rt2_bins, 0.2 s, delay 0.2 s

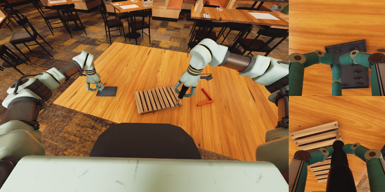R 441 -208 166, 0 1 -100, -87 50 0, 22, tips 0 -15 145, 20 10 146, -17 9 146. L 550 364 44, -11 9 -99, 95 30 -7, 12, tips 0 14 132, 12 -7 133, -12 -7 132. Base. Camera 95 4 598, 59 1 -81, 2 -100 0

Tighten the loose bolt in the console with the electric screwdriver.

0 128 128 127 128 128 128 242 128 128 128 128 128 128 128 128 128 128 128 128 128 128 128 234 128 128 128 128 128 128 128 128 128 128 128 128
